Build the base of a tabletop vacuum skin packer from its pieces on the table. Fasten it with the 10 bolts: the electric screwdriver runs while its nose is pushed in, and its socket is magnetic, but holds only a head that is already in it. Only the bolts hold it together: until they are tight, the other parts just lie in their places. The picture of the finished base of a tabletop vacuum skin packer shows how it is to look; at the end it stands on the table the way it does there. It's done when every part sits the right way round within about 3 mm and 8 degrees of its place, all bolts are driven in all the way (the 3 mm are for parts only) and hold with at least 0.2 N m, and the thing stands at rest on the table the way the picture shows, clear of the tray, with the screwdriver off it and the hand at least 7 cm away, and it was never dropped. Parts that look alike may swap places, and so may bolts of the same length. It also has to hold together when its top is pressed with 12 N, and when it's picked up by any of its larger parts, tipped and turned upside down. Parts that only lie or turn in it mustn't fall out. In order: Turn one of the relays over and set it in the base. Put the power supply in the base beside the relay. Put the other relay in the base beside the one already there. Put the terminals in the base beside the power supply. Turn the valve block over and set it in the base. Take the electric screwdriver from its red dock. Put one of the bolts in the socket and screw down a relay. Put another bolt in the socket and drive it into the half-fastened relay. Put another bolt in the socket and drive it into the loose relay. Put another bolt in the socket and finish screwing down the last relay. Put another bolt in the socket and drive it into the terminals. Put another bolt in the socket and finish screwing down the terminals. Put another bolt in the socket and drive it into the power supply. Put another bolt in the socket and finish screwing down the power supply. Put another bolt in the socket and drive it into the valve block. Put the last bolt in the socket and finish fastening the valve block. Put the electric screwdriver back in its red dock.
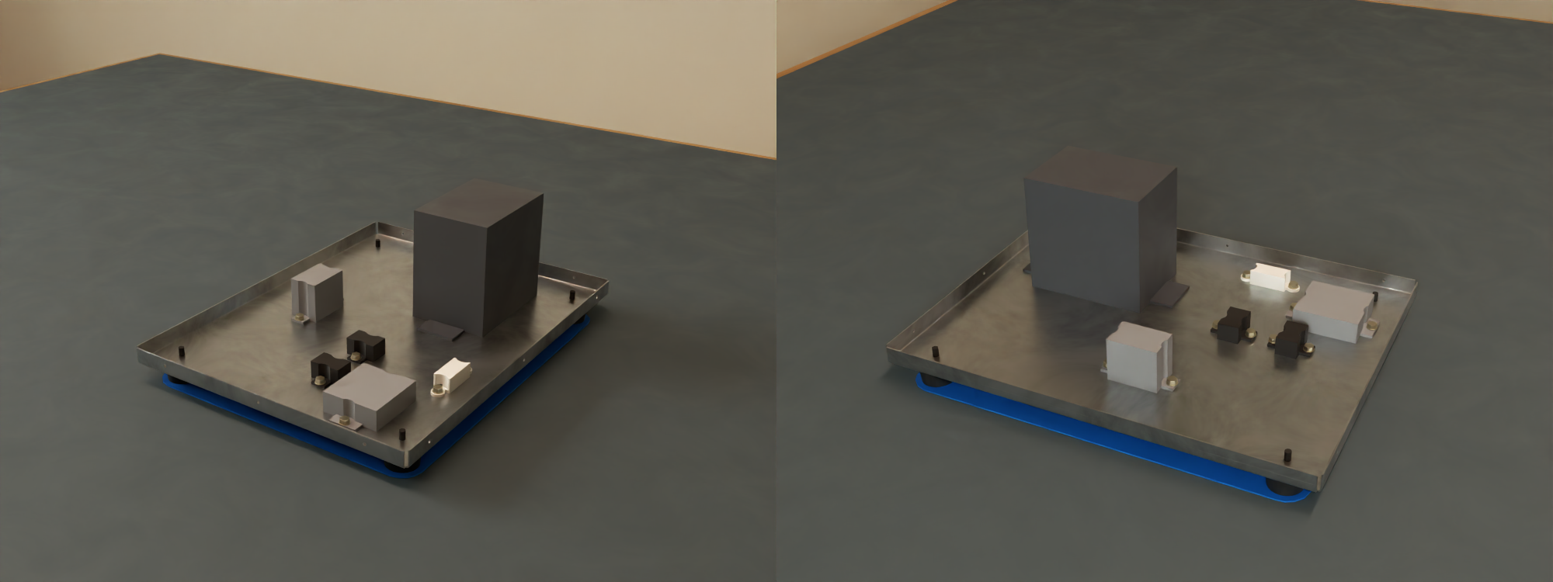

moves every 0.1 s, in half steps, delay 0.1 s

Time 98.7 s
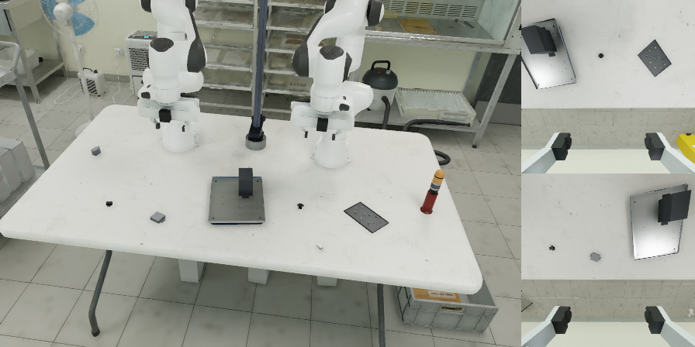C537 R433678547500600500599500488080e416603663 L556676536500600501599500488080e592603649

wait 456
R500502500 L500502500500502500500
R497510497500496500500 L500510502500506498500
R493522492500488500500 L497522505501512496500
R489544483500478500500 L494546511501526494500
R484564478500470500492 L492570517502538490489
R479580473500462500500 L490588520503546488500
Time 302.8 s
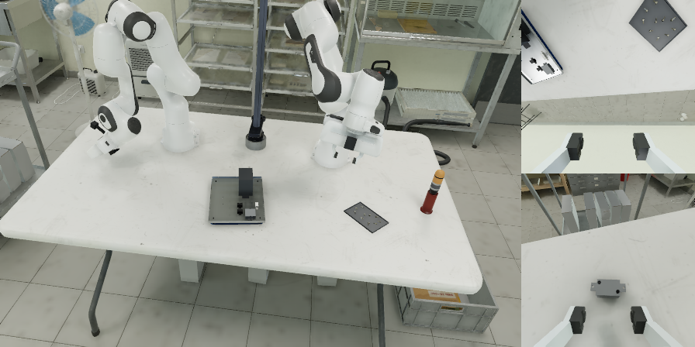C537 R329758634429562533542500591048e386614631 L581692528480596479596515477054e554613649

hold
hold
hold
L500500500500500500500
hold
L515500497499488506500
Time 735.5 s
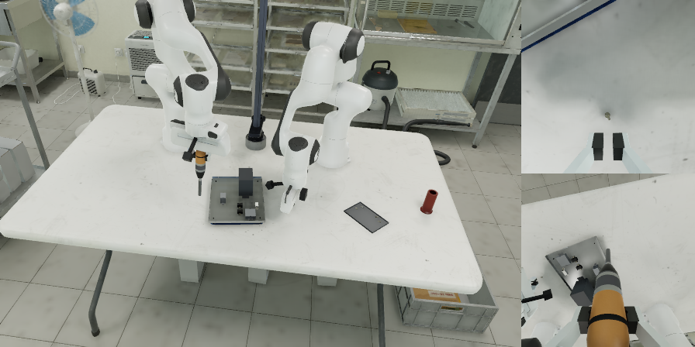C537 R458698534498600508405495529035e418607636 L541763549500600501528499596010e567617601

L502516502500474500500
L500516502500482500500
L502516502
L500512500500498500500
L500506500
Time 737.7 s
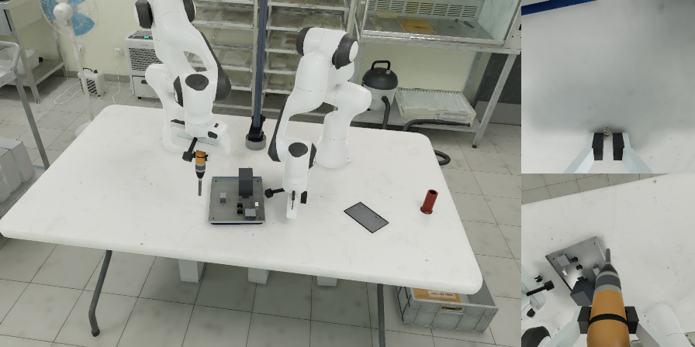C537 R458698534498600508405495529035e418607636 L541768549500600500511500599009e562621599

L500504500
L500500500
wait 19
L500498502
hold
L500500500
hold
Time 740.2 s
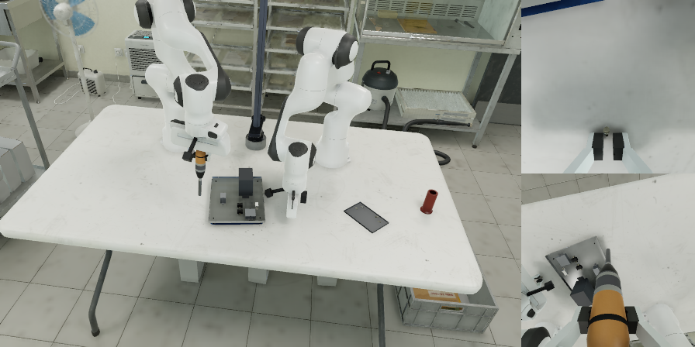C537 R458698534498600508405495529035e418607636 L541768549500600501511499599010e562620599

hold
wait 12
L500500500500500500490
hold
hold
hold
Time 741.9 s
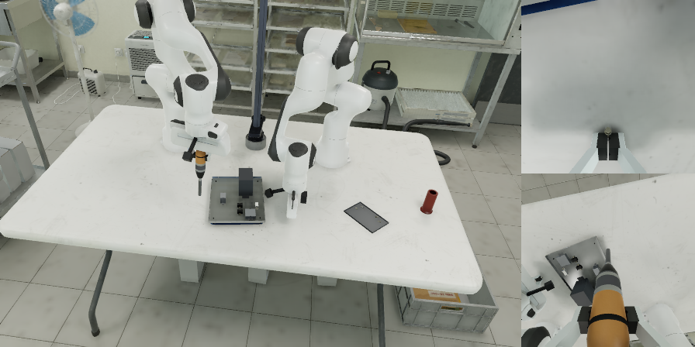C537 R458698534498600508405495529035e418607636 L541768549500600501511499599001e562620599

hold
hold
hold
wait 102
L500498500
L500496500
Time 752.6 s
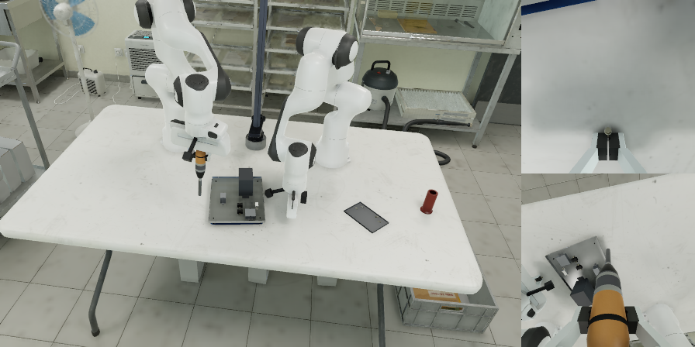C537 R458698534498600508405495529035e418607636 L541768549500600501511499599002e562620599

hold
L500500500500500500515
L500500500500500500508
hold
hold
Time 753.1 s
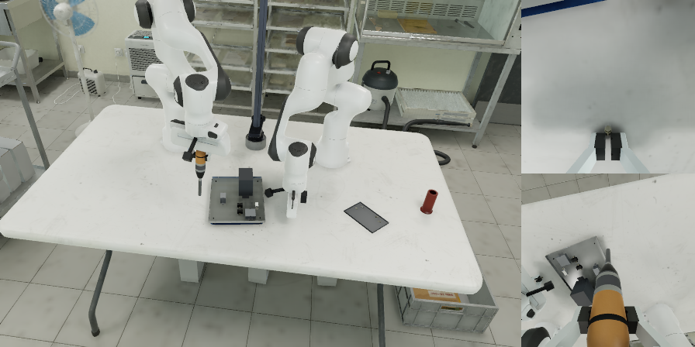C537 R458698534498600508405495529035e418607636 L541768549500600501511499599017e563620599

hold
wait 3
L500498500
L504488499
L506480499
L504484499
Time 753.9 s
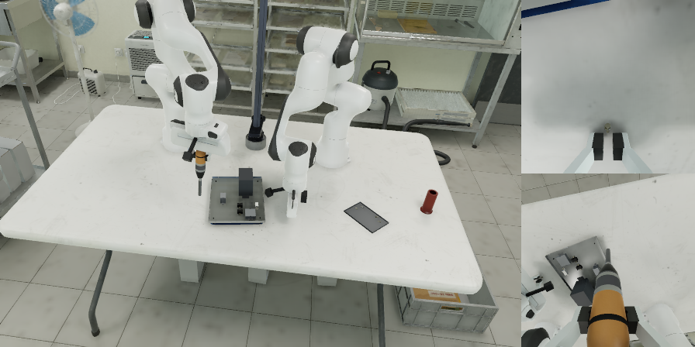C537 R458698534498600508405495529035e418607636 L542766549500600500511500599010e564619601

hold
hold
hold
Le481502510
hold
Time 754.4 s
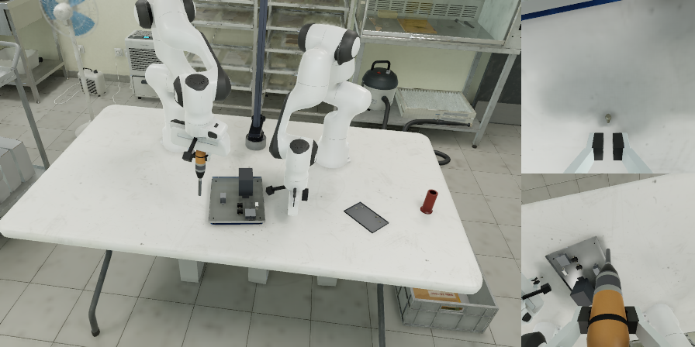C537 R458698534498600508405495529035e418607636 L542765549500600501511499599010e563618602

hold
L500500500
hold
hold
hold
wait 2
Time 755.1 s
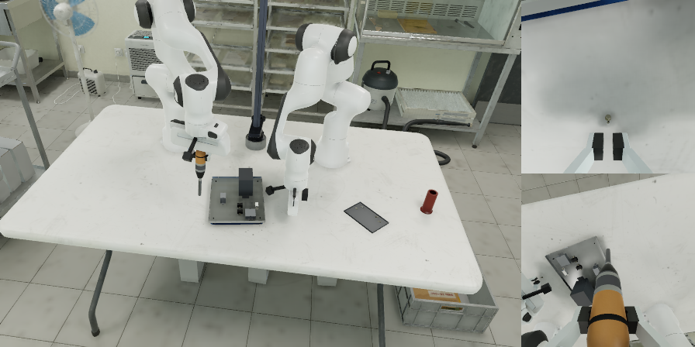C537 R458698534498600508405495529035e418607636 L542765549500600501511499599010e562618603

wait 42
L500502500
L500506500
L500510500
L500512500
L500510500
L500510500
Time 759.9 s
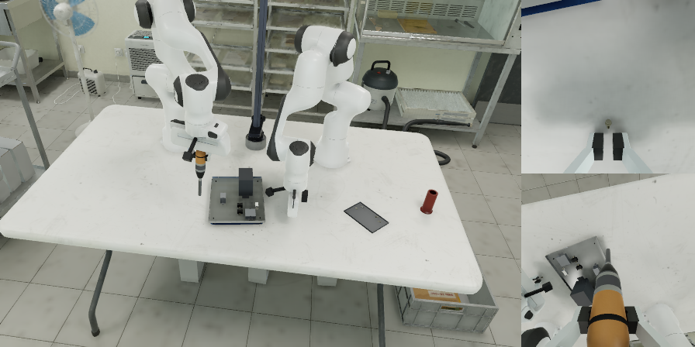C537 R458698534498600508405495529035e418607636 L542767549500600501511499599010e561620601

L500506500
L500504500
hold
hold
L500500500
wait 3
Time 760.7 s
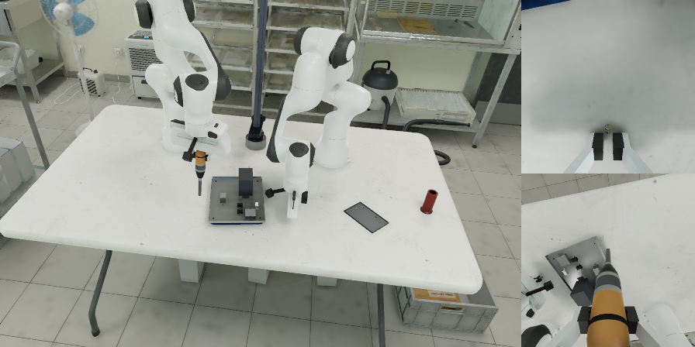C537 R458698534498600508405495529035e418607636 L542768549500600501511499599010e560621600

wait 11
L500500500500500500491
hold
hold
hold
hold
hold
hold
hold
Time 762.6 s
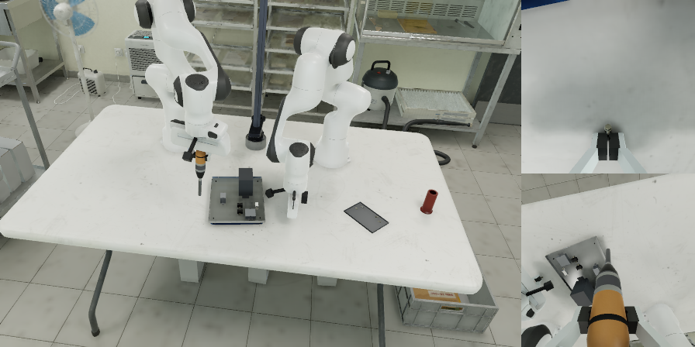C537 R458698534498600508405495529035e418607636 L542768549500600501511499599002e560621600

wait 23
R504498501 L500498500
R512498503500498500500 L500494500
R528498504500494500500 L500486500
R551498509502490500500 L500474500
R557498510502490498500 L500464500502498500500
R533498507 L500458500505498503500
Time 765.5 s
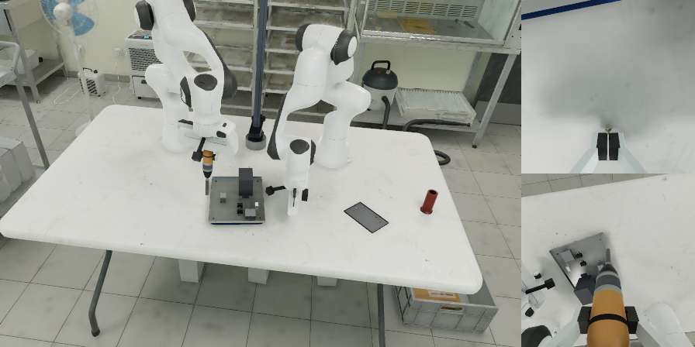C537 R468698536497600509403495524035e419608634 L542763549500600501510499599002e563617604

R506498501500498500500 L496458499516496510500
L490462498532492523500
L484468497540488541500
L480474498538482559500
R518500502500496500500 L475478495525478573500
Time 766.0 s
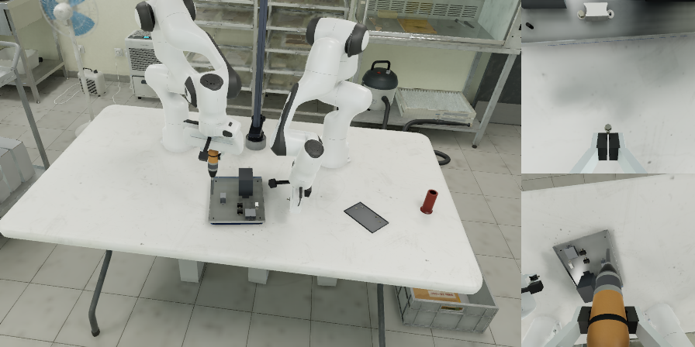C537 R468698536497600509403495523035e419608634 L539754549471592525505476597002e574614604

R558500504502488498500 L475480493507474581500
R592500511504482499500 L477480491488472583500
R601498514504480499500 L482482490476468583500
R599500515504480499500 L484484488472468576500
R601502515503480497500 L490486490469470567500
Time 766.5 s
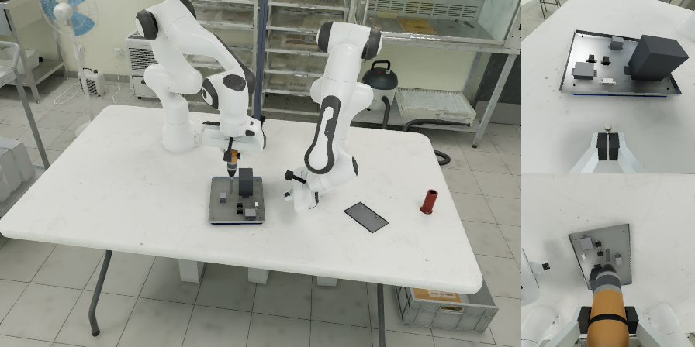C537 R490699539496599511400495508035e421613624 L533748547413550502496488599002e583616596

R601504515503480497500 L494488491474476554500
R601504515505480497500 L497492493484484535500
R599504515504480499500 L498496498492492519500
R599500517502480498500
R592498518503482497500
